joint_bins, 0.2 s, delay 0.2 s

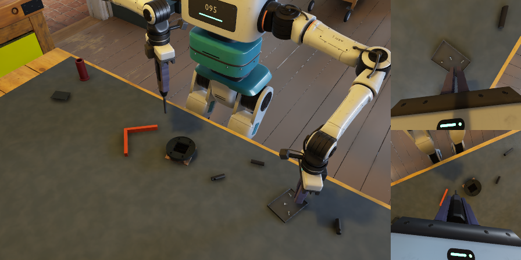R joints 106 14 -90 94 -75 93 -72, 413 -2 256, 1 0 -100, 45 89 0, 32. L joints 77 84 -98 90 -91 70 -53, 384 534 34, 0 0 -100, -87 -50 0, 8. Torso joints 346. Base. Camera 1030 609 930, -55 -42 -72, -61 79 0

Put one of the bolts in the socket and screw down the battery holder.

128 128 128 128 128 128 128 43 128 120 129 125 126 131 142 18 128 128 128 128
